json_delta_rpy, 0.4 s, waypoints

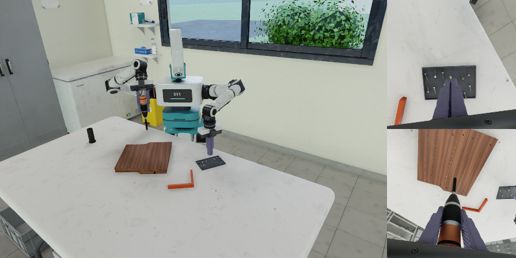R 533 -111 309, 51 14 -85, -26 97 0, 36. L 558 256 60, 1 0 -100, -59 81 -1, 2. Base. Camera 1914 384 875, -89 -14 -44, -14 99 -4

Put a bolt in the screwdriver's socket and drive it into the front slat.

{"right": {"position": {"x": -0.4, "y": 0.0, "z": 1.1}, "grip": 0.00}, "left": {"position": {"x": -0.1, "y": 1.0, "z": 15.0}, "rotation": {"roll": 0.1, "pitch": 0.2, "yaw": 0.0}, "grip": 0.00}}
